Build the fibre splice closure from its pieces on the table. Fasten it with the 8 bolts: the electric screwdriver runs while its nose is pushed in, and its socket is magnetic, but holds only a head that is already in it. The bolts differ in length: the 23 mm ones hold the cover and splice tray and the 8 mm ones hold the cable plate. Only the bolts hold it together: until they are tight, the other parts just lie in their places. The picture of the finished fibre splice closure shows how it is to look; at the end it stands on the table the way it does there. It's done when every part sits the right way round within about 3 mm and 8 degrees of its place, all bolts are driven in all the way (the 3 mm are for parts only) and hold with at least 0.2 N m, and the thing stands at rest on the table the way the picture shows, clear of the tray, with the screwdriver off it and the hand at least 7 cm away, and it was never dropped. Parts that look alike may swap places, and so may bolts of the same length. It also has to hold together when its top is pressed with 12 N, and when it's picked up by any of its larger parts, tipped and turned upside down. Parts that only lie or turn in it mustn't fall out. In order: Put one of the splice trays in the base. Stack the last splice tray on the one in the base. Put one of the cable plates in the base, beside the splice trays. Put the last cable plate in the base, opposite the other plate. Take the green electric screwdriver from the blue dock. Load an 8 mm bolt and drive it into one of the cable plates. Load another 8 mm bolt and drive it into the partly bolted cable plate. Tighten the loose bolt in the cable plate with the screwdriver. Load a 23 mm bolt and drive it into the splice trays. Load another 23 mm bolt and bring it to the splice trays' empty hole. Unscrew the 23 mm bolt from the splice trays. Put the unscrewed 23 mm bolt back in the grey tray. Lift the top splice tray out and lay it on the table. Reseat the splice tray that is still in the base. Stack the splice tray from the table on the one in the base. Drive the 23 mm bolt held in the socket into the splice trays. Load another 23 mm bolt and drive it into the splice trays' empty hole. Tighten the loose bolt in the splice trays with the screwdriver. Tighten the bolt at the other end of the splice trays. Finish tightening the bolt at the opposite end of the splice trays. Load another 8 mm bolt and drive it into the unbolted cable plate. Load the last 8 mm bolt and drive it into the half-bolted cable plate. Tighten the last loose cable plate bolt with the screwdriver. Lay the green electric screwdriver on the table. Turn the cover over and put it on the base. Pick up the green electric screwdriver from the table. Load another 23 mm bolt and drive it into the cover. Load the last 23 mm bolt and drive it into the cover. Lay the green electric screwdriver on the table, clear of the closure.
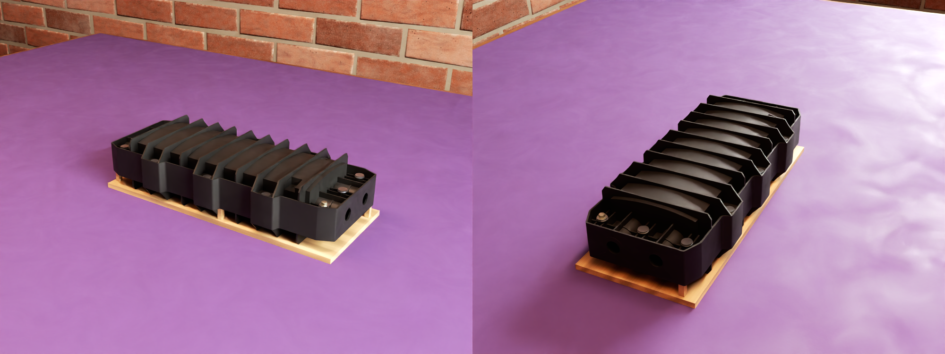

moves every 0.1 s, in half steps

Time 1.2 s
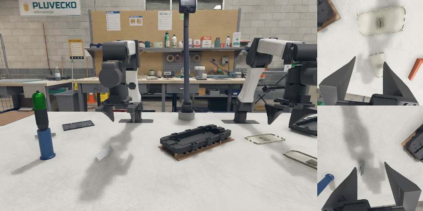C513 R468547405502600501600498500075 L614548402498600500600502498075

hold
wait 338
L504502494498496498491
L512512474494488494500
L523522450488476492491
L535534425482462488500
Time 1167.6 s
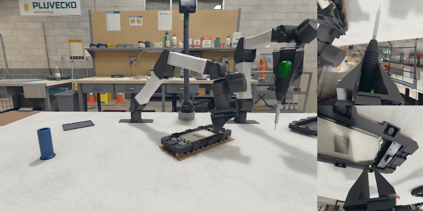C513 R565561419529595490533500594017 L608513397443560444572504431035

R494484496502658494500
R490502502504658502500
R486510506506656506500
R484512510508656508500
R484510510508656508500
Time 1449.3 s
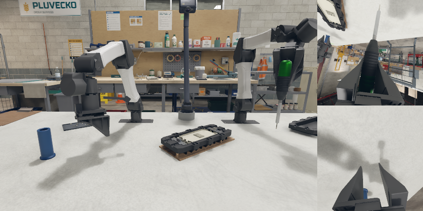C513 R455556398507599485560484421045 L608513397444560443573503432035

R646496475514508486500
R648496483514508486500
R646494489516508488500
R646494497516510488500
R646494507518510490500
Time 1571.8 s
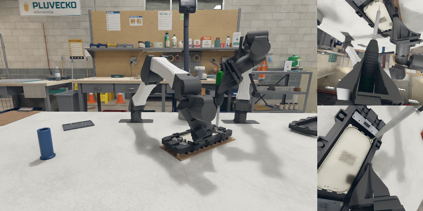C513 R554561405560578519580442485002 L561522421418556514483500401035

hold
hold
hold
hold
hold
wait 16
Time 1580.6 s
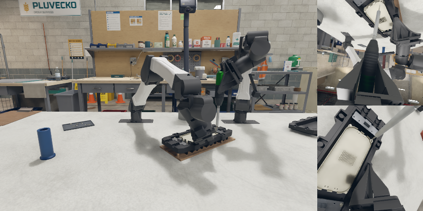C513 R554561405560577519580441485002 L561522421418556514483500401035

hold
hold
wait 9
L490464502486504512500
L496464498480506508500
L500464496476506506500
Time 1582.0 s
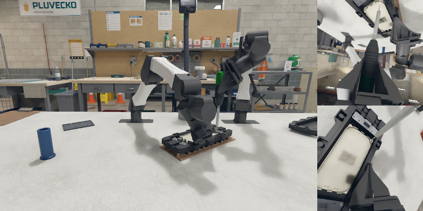C513 R554561405560577519580441485002 L561522421418556514483500401035

L498460498480504508500
L494454502486504512500
L490452506490502514500
L490452506
hold
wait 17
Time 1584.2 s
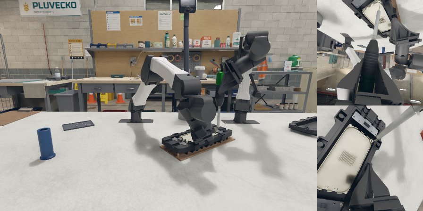C513 R554561405560577519580441485002 L562522420419557513483498402035

hold
hold
hold
hold
hold
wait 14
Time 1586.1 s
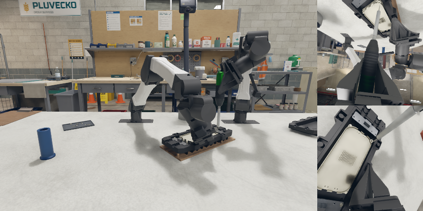C513 R554561405560577519580441485002 L562522420419557513483498402035

hold
hold
hold
hold
hold
L490458506492502514500
L490466504498500512500
L490470502
L490472502
L490472500496502512500
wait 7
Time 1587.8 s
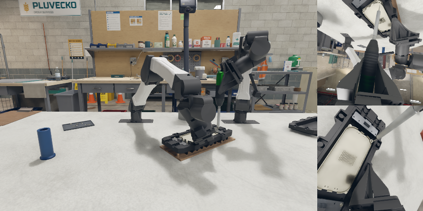C513 R554561405560577519580441485002 L562522420419557513483499401035

hold
hold
hold
hold
hold
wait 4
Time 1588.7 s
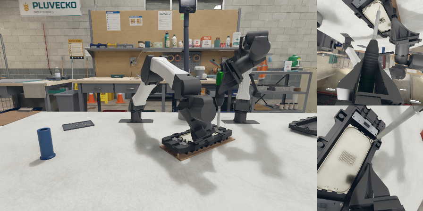C513 R554561405560577519580441485002 L562522420419557513483499401035

hold
hold
hold
hold
hold
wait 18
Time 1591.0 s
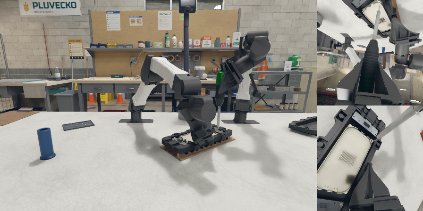C513 R554561405561577519580441485002 L562522420419557513483499401035

hold
hold
hold
hold
hold
L488470502498500512500
hold
hold
L488470500496502512500
L488470500494502512500
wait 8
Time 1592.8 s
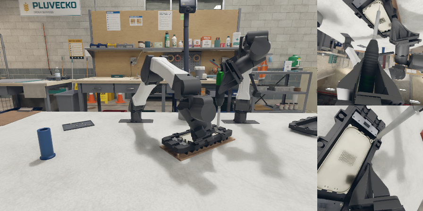C513 R554561405561577519580441485002 L562522420419557513483499401035

hold
hold
hold
hold
hold
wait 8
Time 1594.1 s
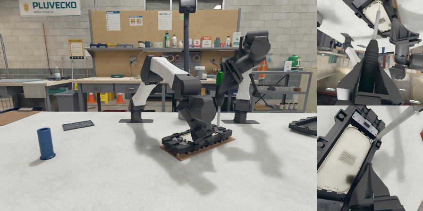C513 R554561405561577519580441485002 L562522420419557513483499401035

hold
hold
hold
hold
hold
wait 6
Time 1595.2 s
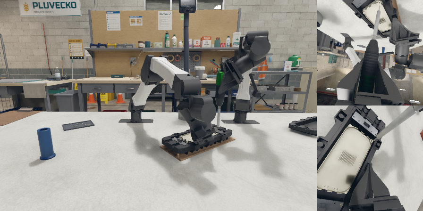C513 R554561405561577519580441485002 L562522420419557513483499401035

hold
hold
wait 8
L488474498
L488484496498502510500
L486492494502502510500
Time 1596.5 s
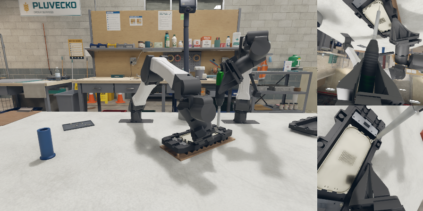C513 R554561405561577519580441485002 L562522420419557513483499401035

L486496492
L486498492504502508500
L486500492504502508500
L486498492504502508500
L486496492
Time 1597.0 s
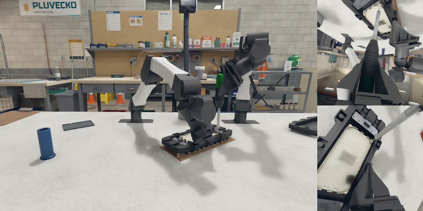C513 R554561405561577519580441485002 L562524420419557515483502401035

L486496492504502510500
L486498492
L486500492504502508500
L486504492506502508500
L488506492506502506500
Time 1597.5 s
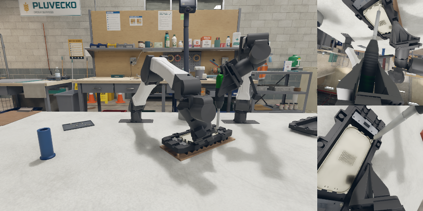C513 R554561405561577519580441485002 L561525419419557516483504402035

L488502492
hold
hold
hold
hold
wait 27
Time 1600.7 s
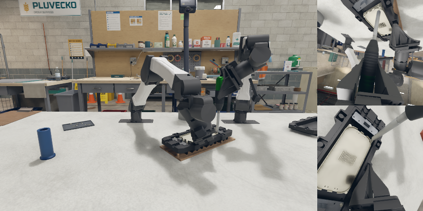C513 R554561405561577519580441485002 L561527419420557517483505402035

hold
hold
hold
hold
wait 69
L490482498498502510500
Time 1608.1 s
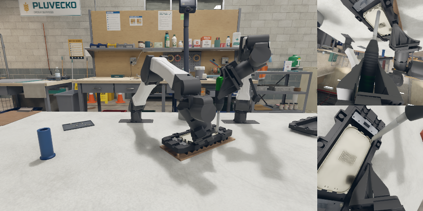C513 R554561405561577519580441485002 L561527419420557517483505402035

L488476498494504512500
L488470498490506514500
hold
hold
hold
hold
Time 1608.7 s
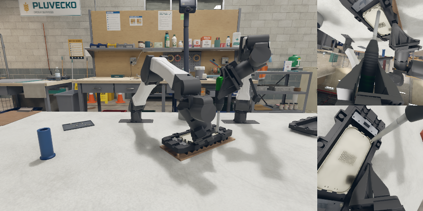C513 R554561405561577519579441485002 L561527419420557517482504402035

hold
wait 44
L486478498496502512500
L486490494502502510500
L486494494504502508500
L486498492
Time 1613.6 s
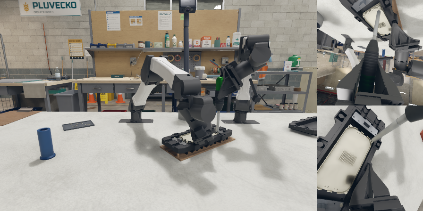C513 R554561405561577519579441485002 L561527419420557517482504402035

L488502492506502506500
L492502494504500506500
L494502496504500504500
hold
hold
hold
hold
hold
hold
hold
hold
hold
hold
hold
hold
hold
hold
hold
hold
hold
hold
hold
hold
hold
hold
hold
hold
hold
hold
hold
hold
hold
hold
hold
hold
hold
hold
hold
hold
hold
hold
hold
hold
hold
hold
hold
hold
hold
hold
hold
hold
L494502496
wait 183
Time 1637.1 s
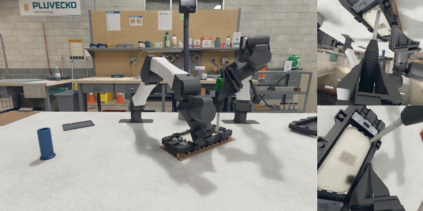C513 R554561405561577519579441485002 L561528418420557518482506402035

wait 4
L494504496
L496512496504500500500
L502522496506500496500
L512534498508500488500
L522548500512498480500
L530558503512498474500
L536564505515496470500
L538564505515496470500
L538564505515496470500
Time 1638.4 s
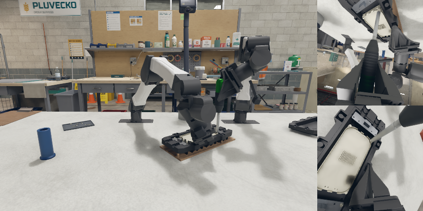C513 R554561405561577519579441485002 L561529418421558518483507402035

hold
L536564507
hold
L534562505
L532560505515498472500
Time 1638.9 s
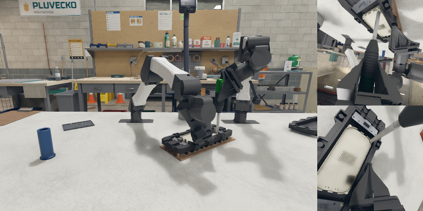C513 R554561405561577519579441485002 L561529418421558518483507402035

L528558503514498476500
L520552500512500480500
L514546498508500486500
L512546496
hold
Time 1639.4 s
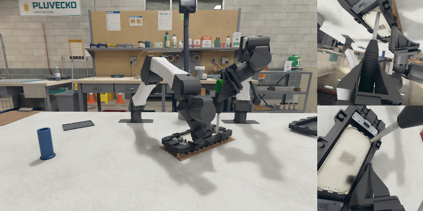C513 R554561405561577519579441485002 L561529418421558519482507402035

hold
hold
L514548496
L514544496508500486500
L510526498504500492500
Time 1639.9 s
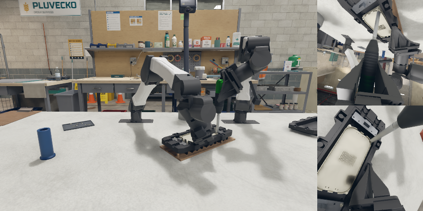C513 R554561405561577519579441485002 L561529418421558519482507402035

L506506500500500496500
R484570504502498518500 L504502500498500498500
hold
L504502500
hold
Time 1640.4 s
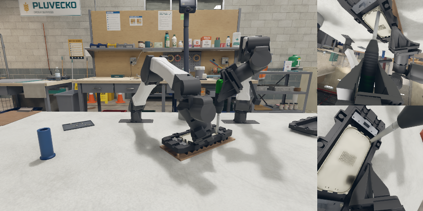C513 R554561405561577519579441485002 L561529418420558519482507402035

hold
hold
hold
hold
hold
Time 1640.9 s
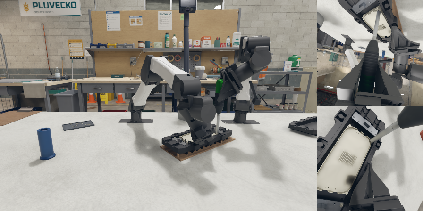C513 R554561405561577519579441485002 L561529418420558519482507402035

hold
hold
hold
hold
hold
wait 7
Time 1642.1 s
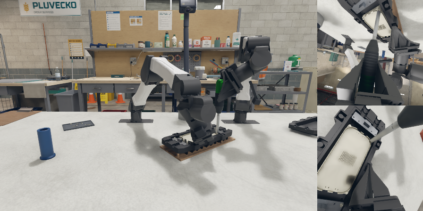C513 R554561405561577519579441485002 L561529418420558519482507402035

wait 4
L504506498
L502500498498500498500
L498482500494500504500
L494464504490502510500
L490448506488502514500
L486436508486502520500
L484424510482504522500
L484416512480504526500
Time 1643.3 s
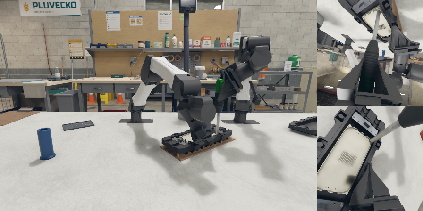C513 R554561405561577519579441485002 L561529418420557519482507402035

L484410514478504526500
L486410514476504526500
L488420512478504522500
L490436508482502518500
L492444508484502514500
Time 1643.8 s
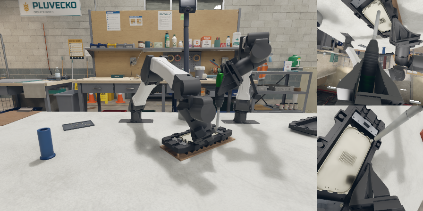C513 R554561405561577519579441485002 L561523420418556515482500402035

L494448506
L494448506
hold
L492452506486502512500
hold
hold
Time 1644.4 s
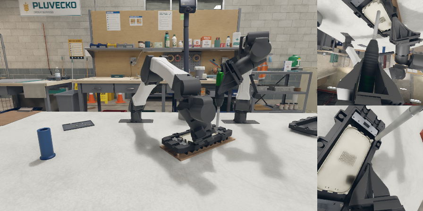C513 R554561405561577519579441485002 L561522420418556515482499402035

hold
hold
hold
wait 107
R488540506502498514500 L490460504494502512500
R494494506500500506500 L484464506504504512500
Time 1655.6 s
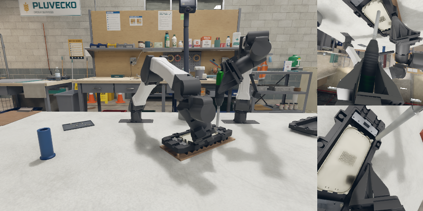C513 R554561405561577519579441485002 L561522420418556514482498402035

R494460506498500500500 L480464506508504514500
R492434506498498498506 L478458504
R478424500496498500500 L472454491502500518500
R458422489490500504504 L462450479498498520500
R432436481488502508500 L447444467498494526500
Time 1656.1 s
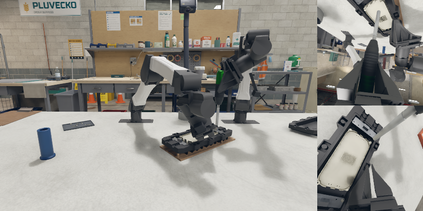C513 R552555405561577520579441484009 L561520420418555515483502401035

R396460474488506514503 L423438455499490532500
R369476468490510516500 L393430444505486538500
R349488467490512518500 L367420440513486544500
R338498479494512518500 L349408443521490548500
R338502489496510518500 L339396453525494552500
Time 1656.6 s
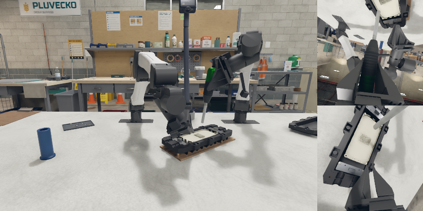C513 R530554398557581512581446479012 L545517413411545512492511401035

R342500499496508518500 L338388473529500553500
R346494509496508518500 L344384497531506553500
R350492519496506518500 L354386517531514549500
R351488529498506516500 L365390532529518545500
R351490537500506516500 L387402534521520538500
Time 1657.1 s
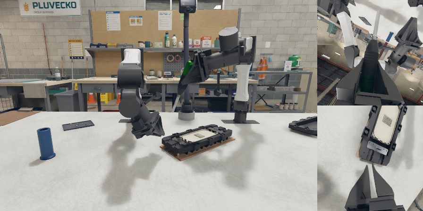C513 R503556397551586506583453471012 L521509414405525519490532406035

R353492545502506516500 L411416532513520530500
R353494555504506516500 L440430523
R357494565506506514500 L462442513498514520500
R363492578506506514500
R368488588508506512500
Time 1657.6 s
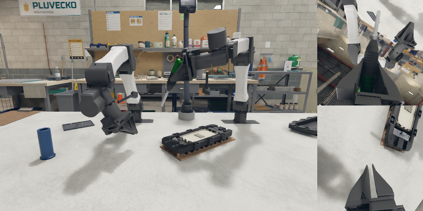C513 R477557405546589505583459461012 L513506418405519525484540410035

R376486598508504512500 L488452502488510516500
R382484604510504510500
R386488608508504510500
R390490606508504512500
R384500594500504516500
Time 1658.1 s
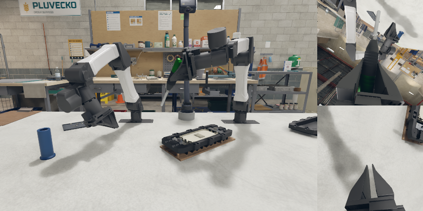C513 R457557418543590505581464453012 L513506418405518525484540410035

R373510574492504522500
R357512553483504530500
R343510535477504538500
R335508529477504544500
R337504535479504546500
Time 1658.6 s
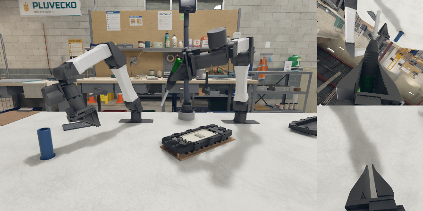C513 R431560430530595497580473446012 L513506418405518525484540410035

R339500547485504546500
R343496559489506544500
R347492571491506544500
R353488579495506544500
R358482585497506544500
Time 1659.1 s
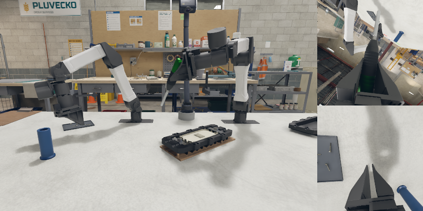C513 R407562443513599492578485439012 L513506418405518525484540410035

R366480592501506544500
R382484598505508540500
R400492604507510534500
R422508597510508526500
R444528585510508514500
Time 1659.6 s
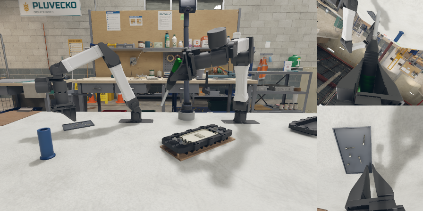C513 R390562461497600495573499432012 L513506418405518525484540410035

R467536563510504506500
R483534542506502502500
R492530524506500500500
hold
R498524510504498498500
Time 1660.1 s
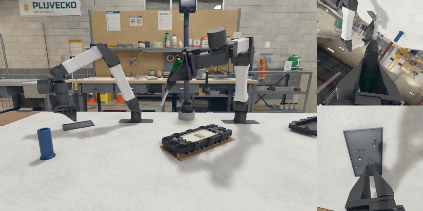C513 R388565467495600497571501430012 L513506418405518525484540410035

hold
R498522510
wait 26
L490456504
hold
hold
hold
hold
hold
hold
hold
hold
hold
hold
hold
R498522508
R496528496500500498500
R494538486496502500500
R494548482494504500500
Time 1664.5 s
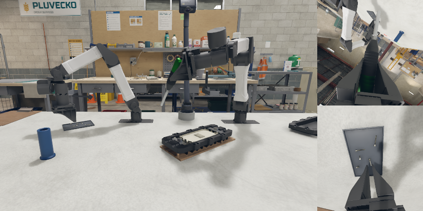C513 R387566466495600497571501430012 L512506418405518525484540410035

R496556484
R498554492496504496500
R500550500
R502542502498502496500
R504536502498502494500
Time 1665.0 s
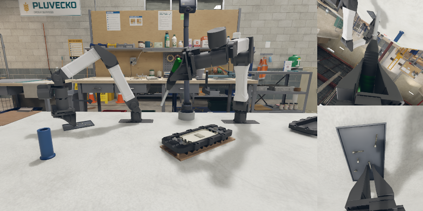C513 R387571466495600496571501429012 L512506418405518525484540410035

hold
hold
R502524500
hold
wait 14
R502524500498502496497
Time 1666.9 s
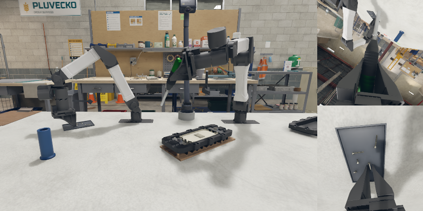C513 R387571466496600497571501429009 L512506418405518525484540410035

hold
R504524498498502496497
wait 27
R504506498
R506476496498502500500
R512454492498504498500
R520440486494506496500
